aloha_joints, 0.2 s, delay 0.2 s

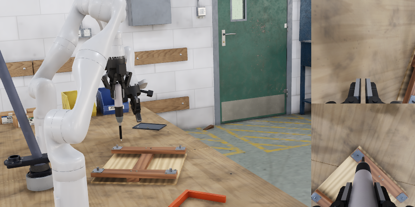R joints 49 43 -29 56 19 85 32, 340 181 265, 0 1 -100, 97 26 0, 32. L joints -21 37 8 104 -37 57 58, 478 382 105, 4 -48 -88, -9 -88 47, 6. Camera -75 -1509 584, 31 93 -21, 94 -33 -5
[-0.366, 0.649, 0.132, 1.816, -0.644, 1.002, 1.008, 0.07, 0.847, 0.746, -0.509, 0.978, 0.335, 1.483, 0.567, 0.37]

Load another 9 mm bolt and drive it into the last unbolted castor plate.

[-0.281, 0.683, 0.278, 1.749, -0.680, 1.040, 0.607, 0.09, 0.842, 0.752, -0.507, 1.015, 0.338, 1.441, 0.560, 0.00]
